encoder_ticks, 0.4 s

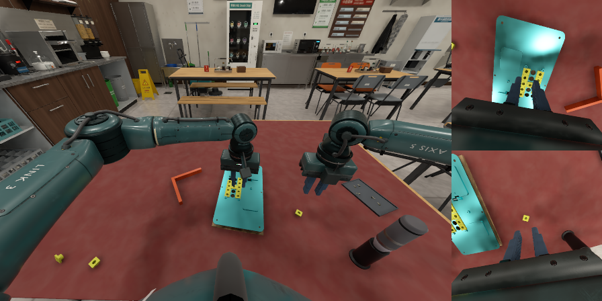R joints 100 60 -100 117 -86 87 65, 401 -249 133, 1 0 -100, -15 -99 0, 23. L joints 91 8 -95 84 91 -85 -113, 451 -35 100, 0 -1 -100, 15 99 -1, 23. Torso joints 317. Base. Camera 116 2 498, 79 2 -61, 2 -100 0
3180,2735,916,3382,1067,3033,2787,23,3079,2137,965,3003,3085,1085,765,23,317,0,0,2048

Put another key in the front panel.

3179,2735,915,3383,1066,3031,2788,23,3085,2137,972,3004,3091,1076,766,23,317,0,0,2048
